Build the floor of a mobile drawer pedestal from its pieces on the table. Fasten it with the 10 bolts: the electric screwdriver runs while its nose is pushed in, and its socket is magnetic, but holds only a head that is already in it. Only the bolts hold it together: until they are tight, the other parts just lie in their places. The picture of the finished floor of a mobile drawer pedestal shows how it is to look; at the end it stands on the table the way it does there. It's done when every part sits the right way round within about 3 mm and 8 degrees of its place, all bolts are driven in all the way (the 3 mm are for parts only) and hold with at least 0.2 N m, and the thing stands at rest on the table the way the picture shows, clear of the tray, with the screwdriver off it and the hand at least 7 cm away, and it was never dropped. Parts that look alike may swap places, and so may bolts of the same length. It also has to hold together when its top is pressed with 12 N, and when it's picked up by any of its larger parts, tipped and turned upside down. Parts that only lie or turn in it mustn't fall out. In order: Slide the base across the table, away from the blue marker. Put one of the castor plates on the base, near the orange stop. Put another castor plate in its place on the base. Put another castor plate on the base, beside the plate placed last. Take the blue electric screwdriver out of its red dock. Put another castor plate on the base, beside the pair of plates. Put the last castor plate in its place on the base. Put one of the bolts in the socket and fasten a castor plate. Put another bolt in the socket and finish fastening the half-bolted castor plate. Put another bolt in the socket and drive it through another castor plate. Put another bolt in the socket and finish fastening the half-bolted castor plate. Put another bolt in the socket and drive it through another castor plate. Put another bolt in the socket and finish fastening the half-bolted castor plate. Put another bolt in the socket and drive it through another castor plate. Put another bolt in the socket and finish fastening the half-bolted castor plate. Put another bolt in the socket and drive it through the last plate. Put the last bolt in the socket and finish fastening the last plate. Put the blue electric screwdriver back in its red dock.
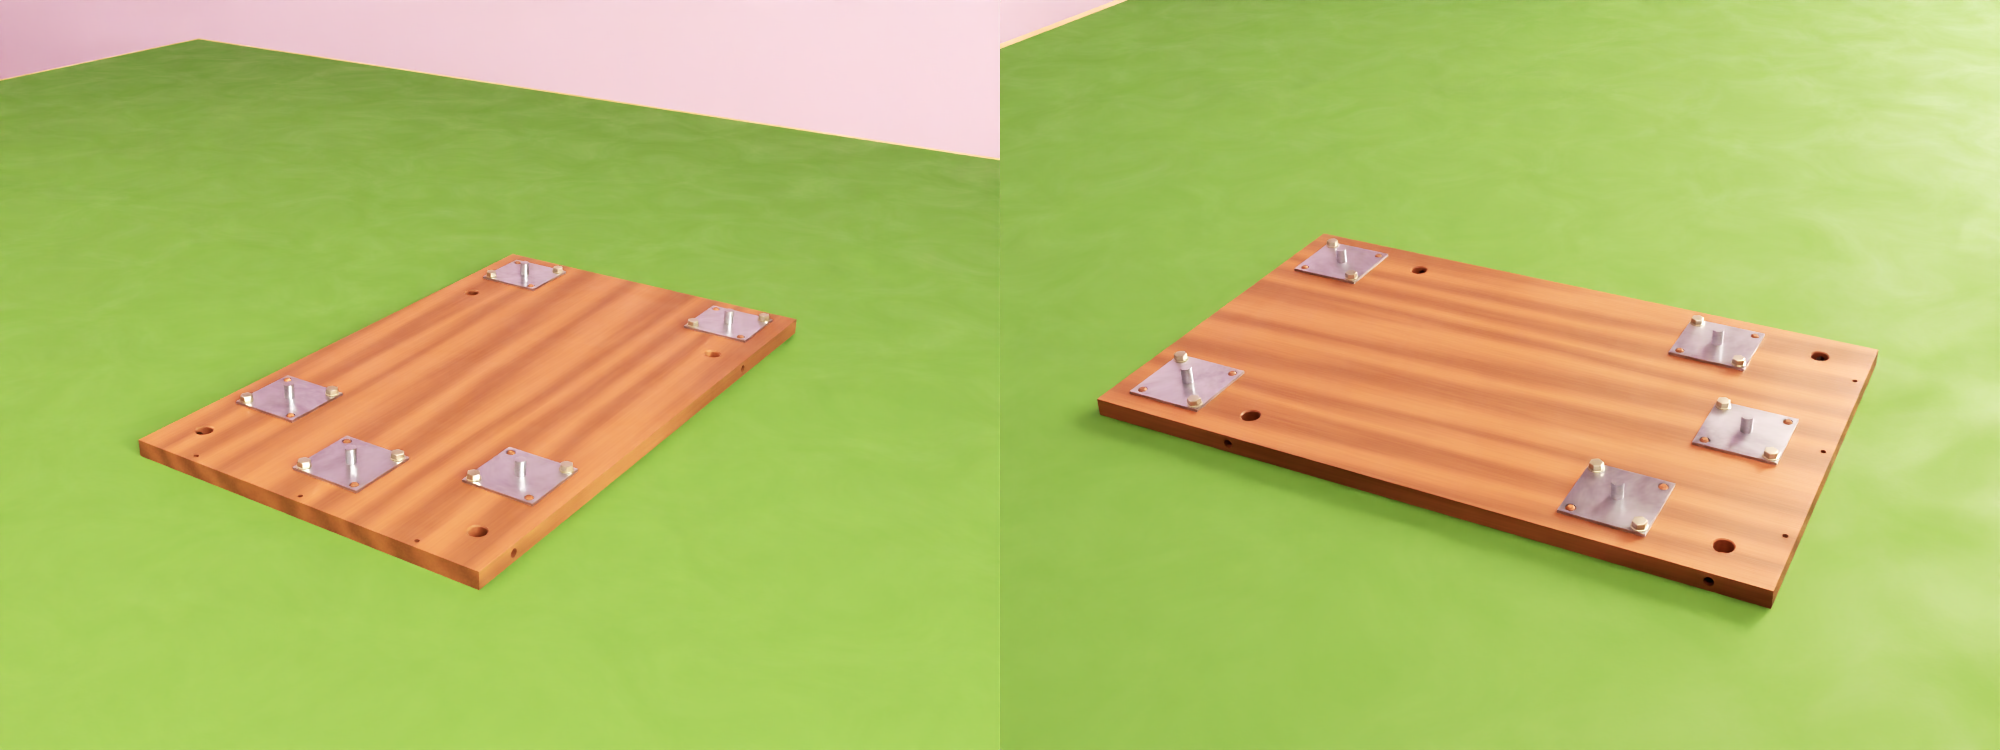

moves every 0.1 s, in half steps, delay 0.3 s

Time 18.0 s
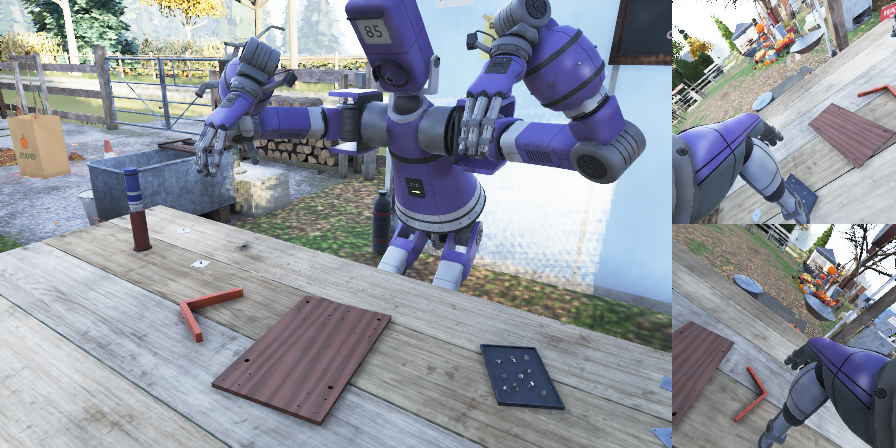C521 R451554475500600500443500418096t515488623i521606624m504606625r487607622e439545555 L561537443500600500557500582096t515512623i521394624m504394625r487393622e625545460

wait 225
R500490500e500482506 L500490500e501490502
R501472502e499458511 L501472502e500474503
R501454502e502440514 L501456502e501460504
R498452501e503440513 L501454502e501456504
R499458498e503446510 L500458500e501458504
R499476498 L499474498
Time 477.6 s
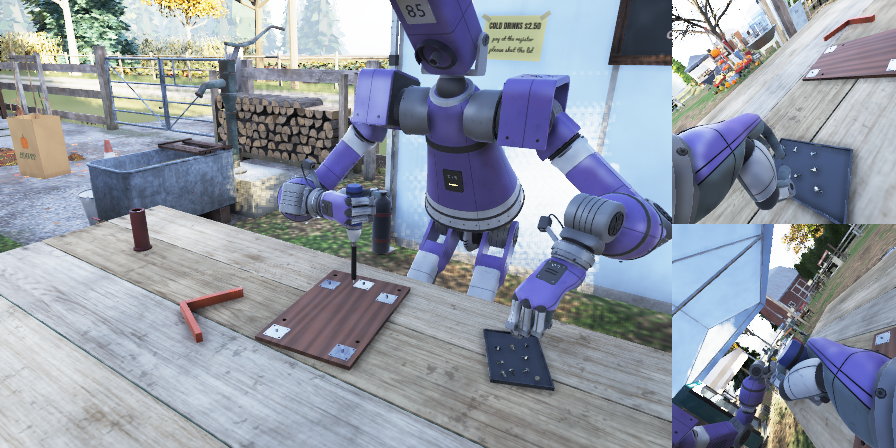C521 R527575481600496502502497400000t535565602i520538567m505537567r490534561e485599576 L582614417500600501584499555004t517467606i518439608m506457574r490460566e659587472

R503504500
R501504501
R501504501
R500504500
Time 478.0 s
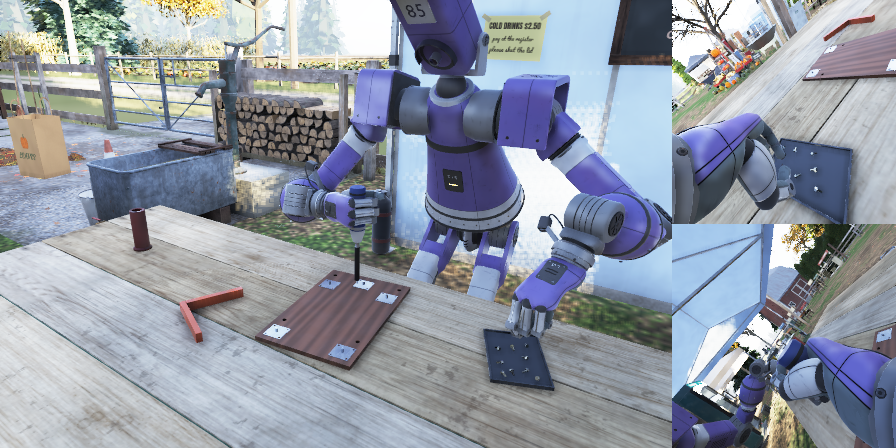C521 R528576481600496502502497400000t535565602i520538567m505537567r491534561e486599577 L582614417500600501584499555004t517467606i518439608m506457574r490460566e659587472

R500504500
R500504500r499510492
R500504500
R500498500t499503497
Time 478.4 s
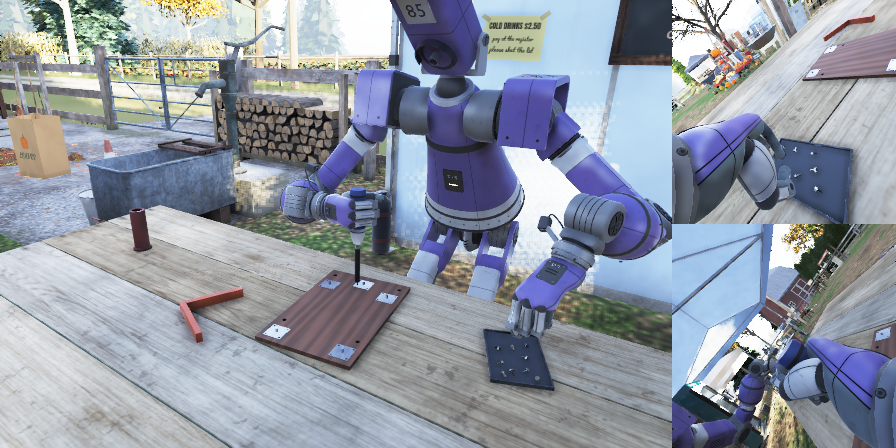C521 R528577481600496502502497400000t535565602i520538567m505537567r491534561e487600577 L582614417500600501584499555004t517467606i518439608m506457574r490460566e659587472

hold
Ri500507491r498510493
hold
hold
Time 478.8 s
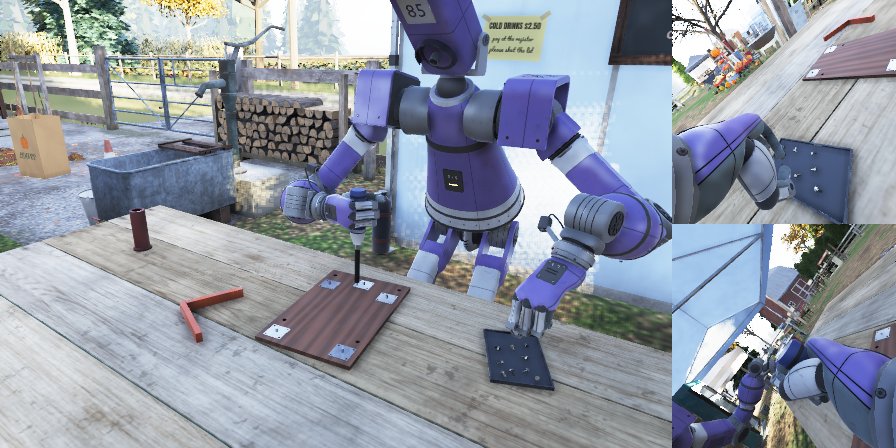C521 R529578481600496502502497400000t535565602i520538567m505537567r491534561e487600577 L582614417500600501584499555004t517467606i518439608m506457574r490460566e659587472

Rt499502499
R500500500
hold
Ri501507490
hold
Rt499502499
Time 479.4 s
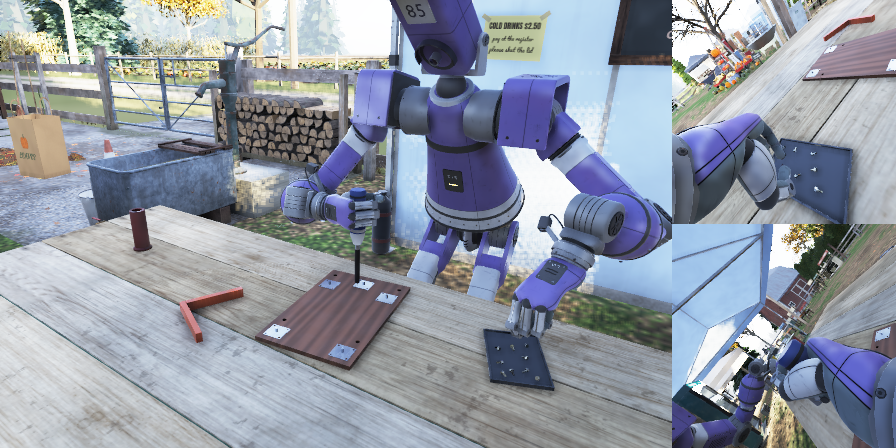C521 R528578481600496502502497400000t535566601i519538568m505537567r490534561e487600577 L582614417500600501584499555004t517467606i518439608m506457574r490460566e659587472

Rr500510492
Ri502506490
hold
Rt499502499
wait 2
R500498500
R500496500
R497494500
